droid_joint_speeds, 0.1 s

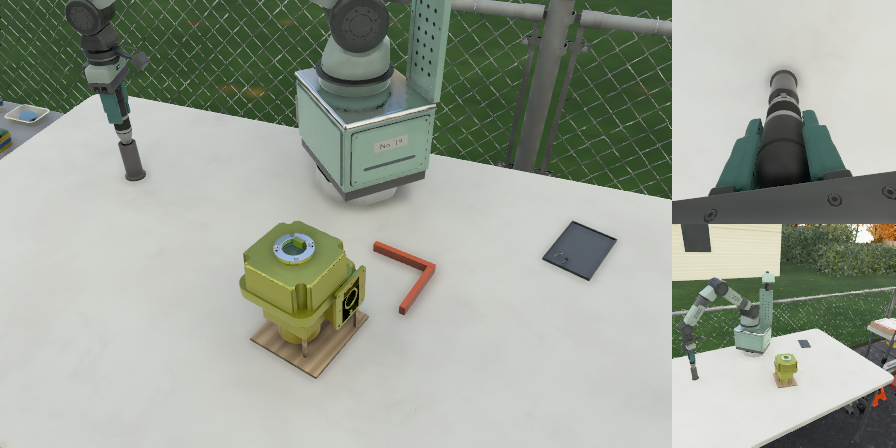R joints 17 44 -11 97 12 40 -3, 469 -241 168, 0 0 -100, 50 86 0, 35. Camera 514 995 810, -32 -69 -65, -91 42 0

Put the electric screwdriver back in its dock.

[0.00, 0.02, 0.01, 0.00, 0.00, -0.03, 0.00, 1.00]
